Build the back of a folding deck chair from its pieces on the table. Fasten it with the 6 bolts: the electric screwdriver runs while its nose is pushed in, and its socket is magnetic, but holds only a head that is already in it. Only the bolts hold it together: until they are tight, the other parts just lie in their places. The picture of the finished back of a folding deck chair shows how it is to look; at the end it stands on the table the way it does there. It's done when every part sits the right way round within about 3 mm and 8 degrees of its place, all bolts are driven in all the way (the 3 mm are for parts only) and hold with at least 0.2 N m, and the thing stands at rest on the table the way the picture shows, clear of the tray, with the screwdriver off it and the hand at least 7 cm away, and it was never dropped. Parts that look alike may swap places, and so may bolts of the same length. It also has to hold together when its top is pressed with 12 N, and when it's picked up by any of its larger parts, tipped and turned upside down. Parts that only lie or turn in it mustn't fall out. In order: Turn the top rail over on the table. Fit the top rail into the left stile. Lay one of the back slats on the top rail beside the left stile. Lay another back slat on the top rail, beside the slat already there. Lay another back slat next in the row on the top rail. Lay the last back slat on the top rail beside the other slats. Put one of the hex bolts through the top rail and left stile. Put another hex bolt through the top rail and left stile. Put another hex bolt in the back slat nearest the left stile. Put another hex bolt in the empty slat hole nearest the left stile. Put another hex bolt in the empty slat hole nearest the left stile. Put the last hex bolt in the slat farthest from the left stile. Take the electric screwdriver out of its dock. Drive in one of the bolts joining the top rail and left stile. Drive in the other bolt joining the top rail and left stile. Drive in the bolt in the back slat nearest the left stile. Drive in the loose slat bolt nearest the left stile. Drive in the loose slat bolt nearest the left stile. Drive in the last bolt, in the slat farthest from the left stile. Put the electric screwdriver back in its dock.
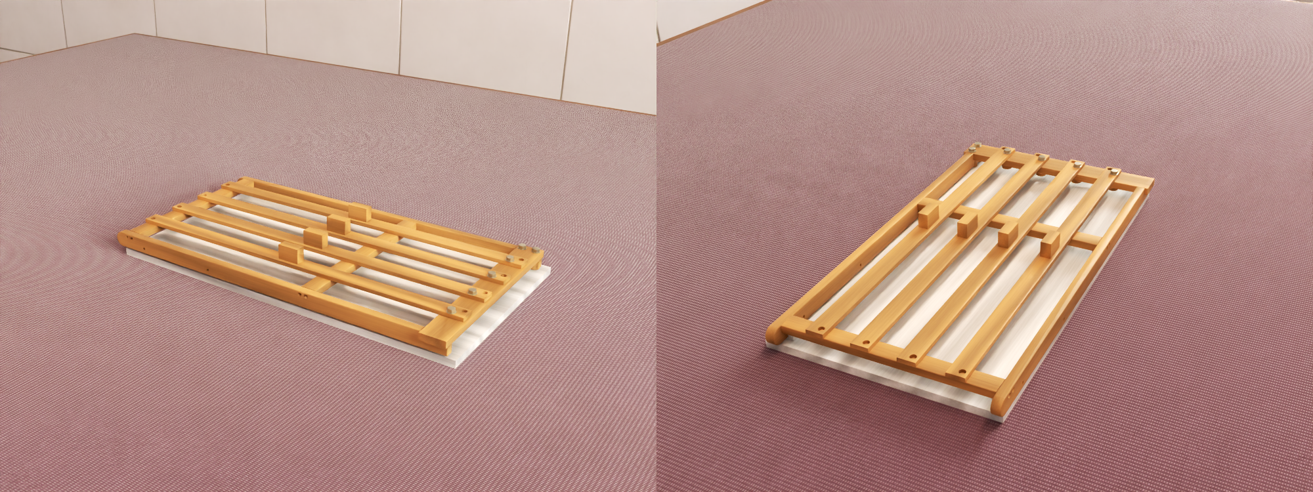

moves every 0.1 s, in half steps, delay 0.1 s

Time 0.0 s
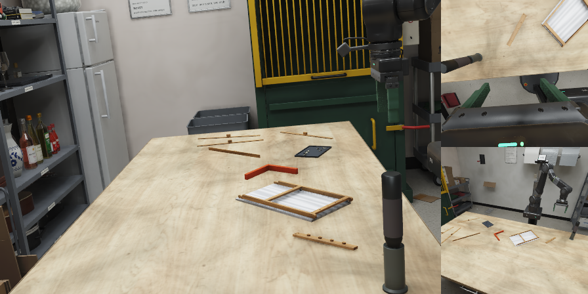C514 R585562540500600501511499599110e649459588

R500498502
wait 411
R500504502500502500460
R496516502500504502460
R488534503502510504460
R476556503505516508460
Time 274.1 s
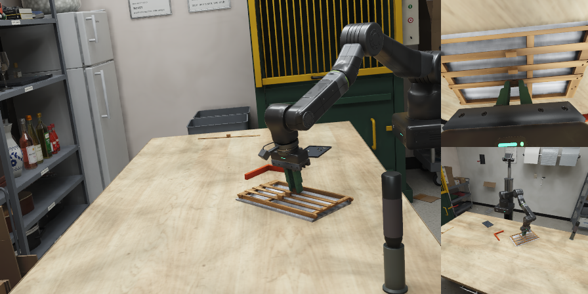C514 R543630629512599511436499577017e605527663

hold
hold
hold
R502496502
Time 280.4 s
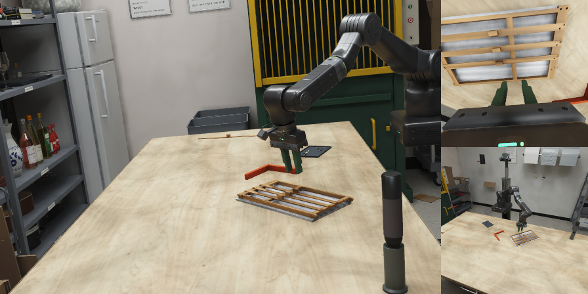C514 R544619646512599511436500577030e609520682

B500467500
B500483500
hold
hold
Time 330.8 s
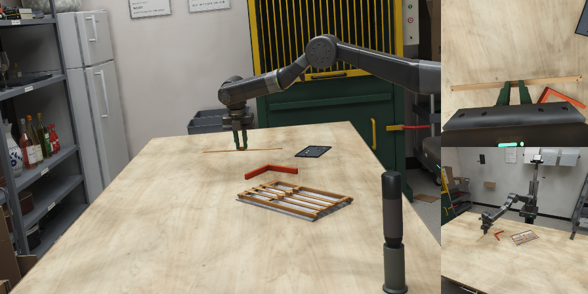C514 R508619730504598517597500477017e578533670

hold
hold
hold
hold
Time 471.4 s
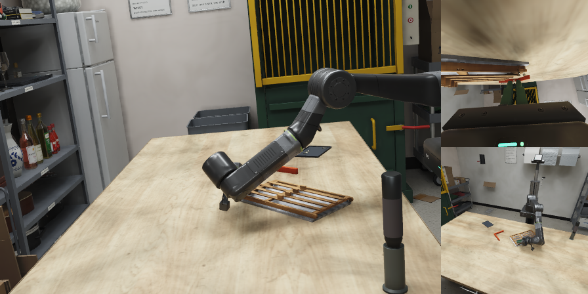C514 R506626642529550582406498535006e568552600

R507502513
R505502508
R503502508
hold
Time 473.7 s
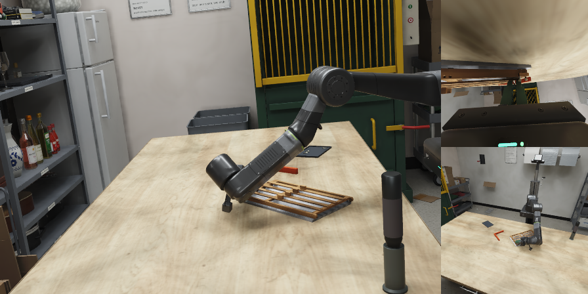C514 R508629645529550582406497535006e567551602

hold
hold
hold
R502500500500500502505
hold
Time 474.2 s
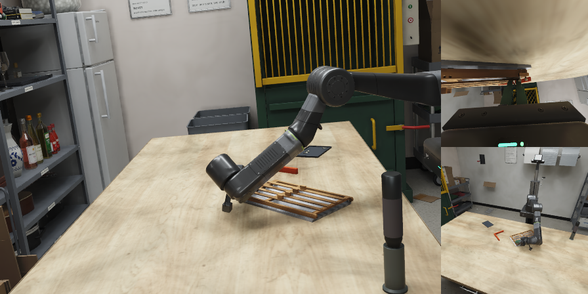C514 R508629645529550582406496535006e567551602

hold
hold
R502500502
hold
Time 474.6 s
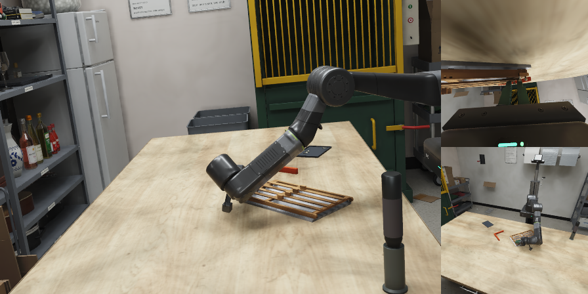C514 R508629645529550582406496535011e567550602

hold
hold
hold
hold
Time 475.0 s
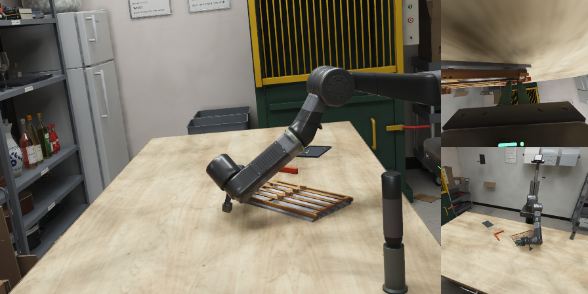C514 R508629645529550582406496535011e567550602

hold
hold
hold
hold
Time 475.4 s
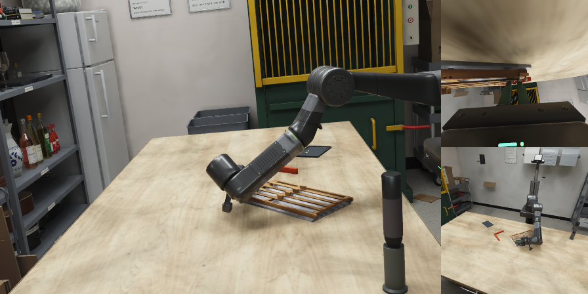C514 R508629645529550582406496535011e567550602

hold
hold
hold
hold
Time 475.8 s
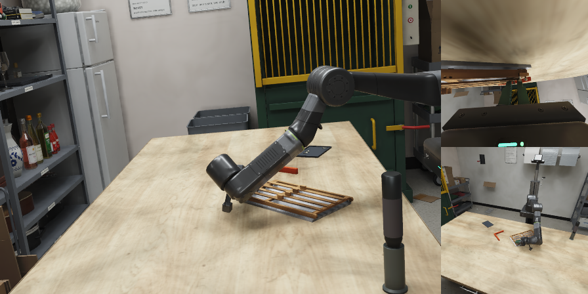C514 R508629645529550582406496535011e567550602

hold
hold
hold
hold
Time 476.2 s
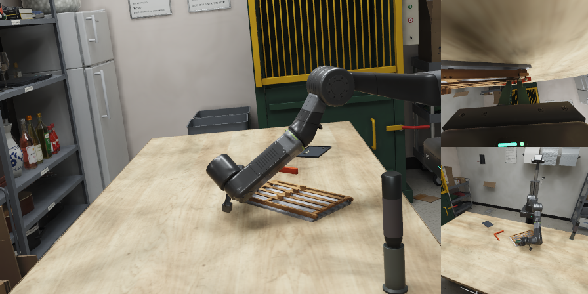C514 R508629645529550582406496535011e567550602

hold
hold
hold
hold
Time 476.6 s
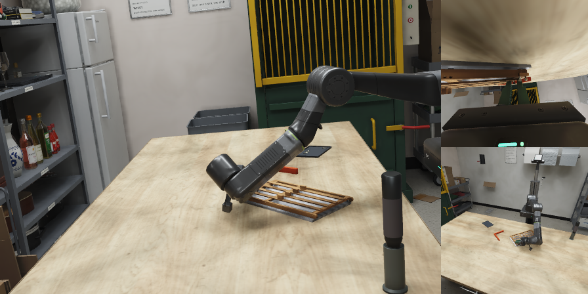C514 R508629645529550582406496535011e567550602

hold
hold
hold
hold
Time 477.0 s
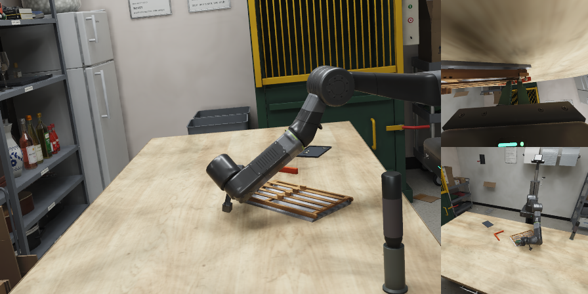C514 R508629645529550582406496535011e567550602

hold
hold
hold
hold
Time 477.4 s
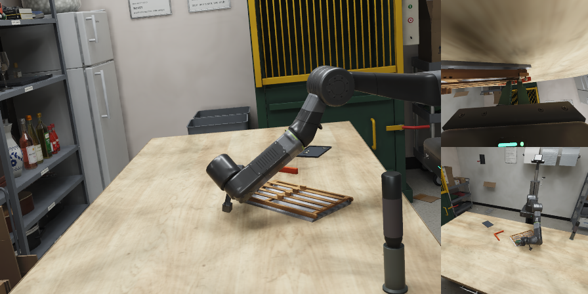C514 R508629645529550582406496535011e567550602

hold
hold
hold
hold
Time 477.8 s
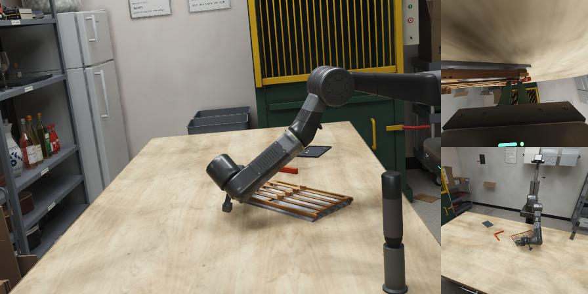C514 R508629645529550582406496535011e567550602

hold
hold
hold
hold
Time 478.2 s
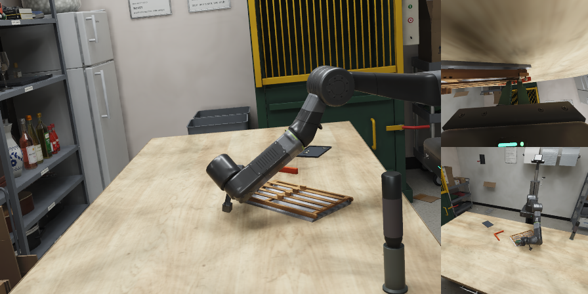C514 R508629645529550582406496535011e567550602

hold
hold
hold
hold
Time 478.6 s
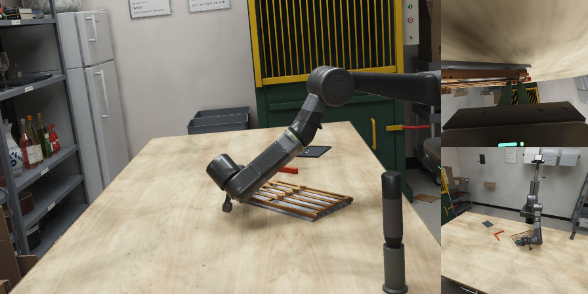C514 R508629645529550582406496535011e567550602

hold
hold
hold
hold
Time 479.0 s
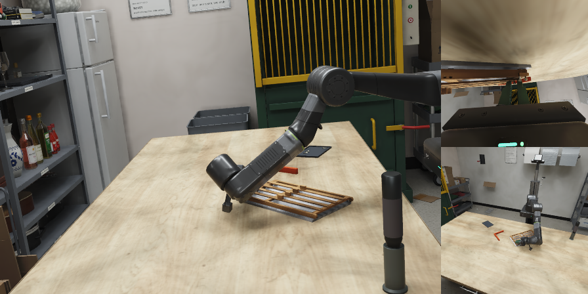C514 R508629645529550582406496535011e567550602

hold
hold
hold
hold
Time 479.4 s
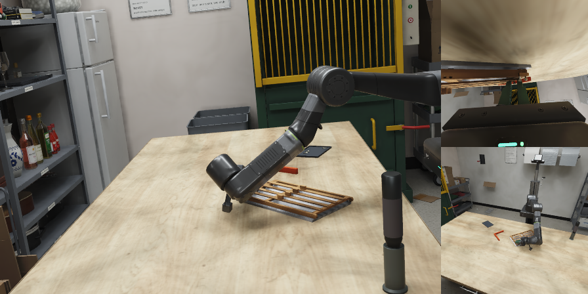C514 R508629645529550582406496535011e567550602

hold
hold
hold
hold
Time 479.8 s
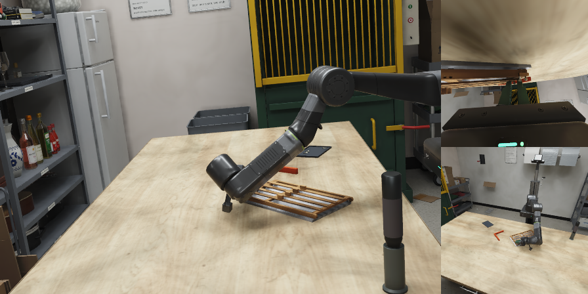C514 R508629645529550582406496535011e567550602

R502498502
R502486500
R504468502
R509450511499506508500
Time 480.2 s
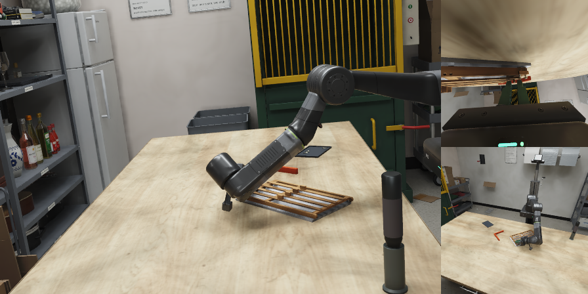C514 R508627645529550582406496535011e568549602

R514444523500512518500
R517456532503516526500
R522478536503520528500
R524492538501522530500
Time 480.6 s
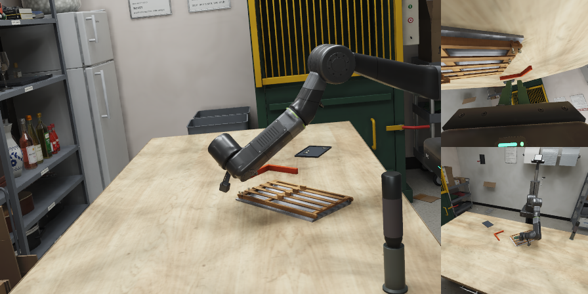C514 R512617651529554579413480546011e570534606

R524498536501524530500
R526500535503524530500
R526500535503524530500
R526498537501524530500
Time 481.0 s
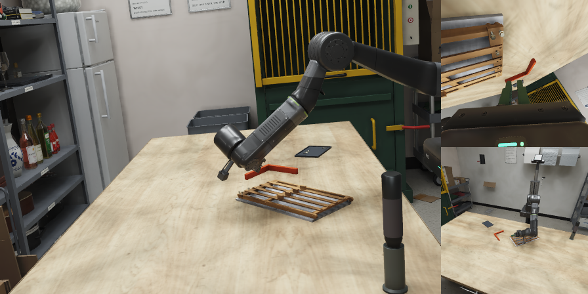C514 R516617658530558576427462558011e571529611

R526500537501524528500
R528502535503524528500
R526500533503526528500
R526500533503526528500
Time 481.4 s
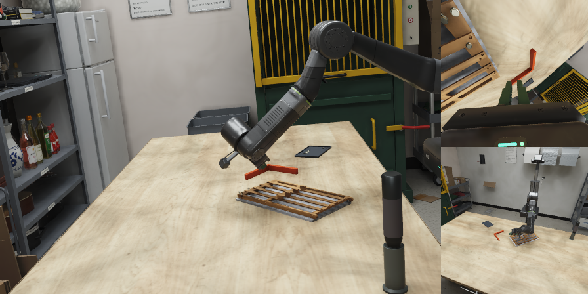C514 R522618666530564571450447568011e573522617

R526500535503526526500
R528500535503526526500
R528500535503528526500
R526498535503528526500
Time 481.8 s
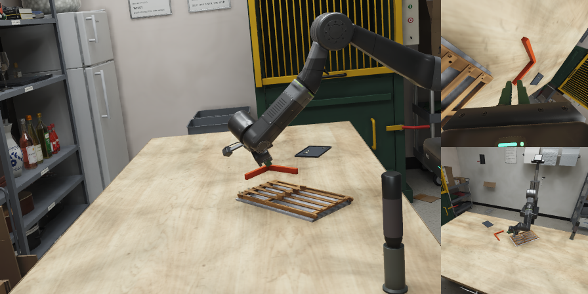C514 R527618674531568566476438575011e575516623

R526500535503528524500
R526500535503528524500
R526500535503528524500
R526500535503530524500
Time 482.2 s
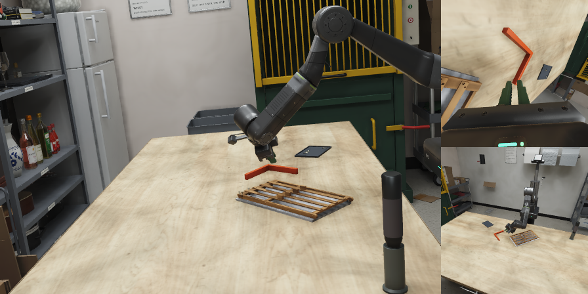C514 R533619683531573560508434575011e578511631

R526500535503530524500
R526500535504530522500
R526500533504530522500
R524500534502530522500
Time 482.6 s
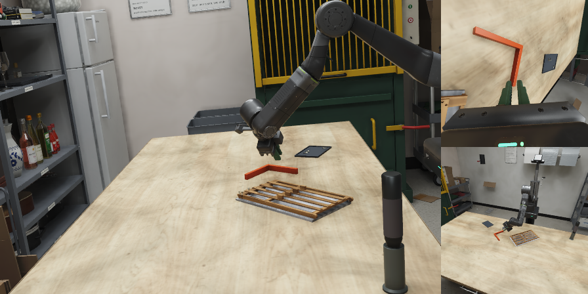C514 R539619691532577555537436568011e580508637

R524500534502532520500
R526502535504532520500
R526502533504532520500
R526500533504532520500
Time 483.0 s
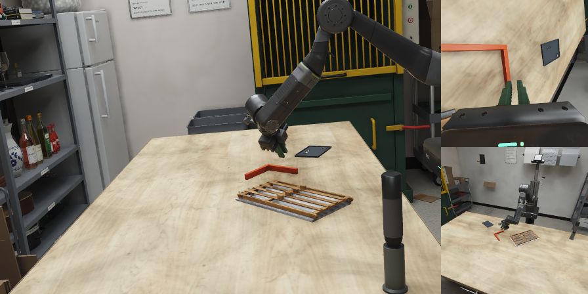C514 R544620698532581549562443554011e583506644

R526498533504532518500
R526498533504532518500
R526500535504532518500
R526502535504534516500
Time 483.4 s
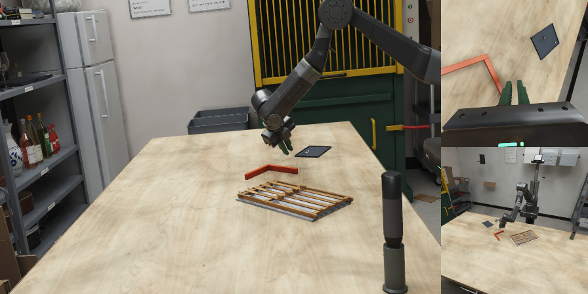C514 R549620705533584544578450537011e585504649

R524500536504534516500
R524500534504534516500
R525498531504534516500
R525496531504534516500
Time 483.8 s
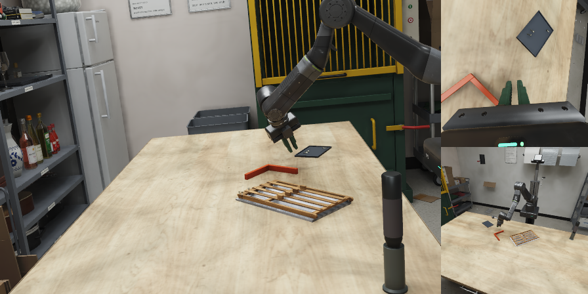C514 R554620713533586538590459513011e587504655

R525496531503534514500
R526498533505534512500
R526500533505536512500
R523500532503536512500
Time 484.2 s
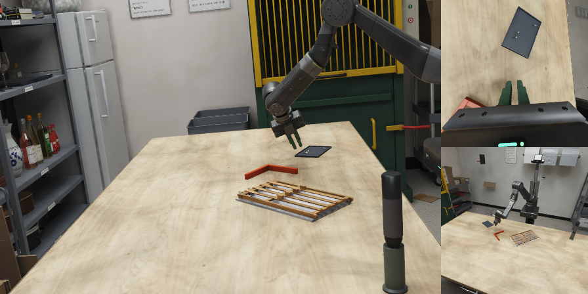C514 R559620721534589532594469487011e590503662

R523498532503536512500
R526498533505536512500
R525500531505536510500
R524500534505536510500
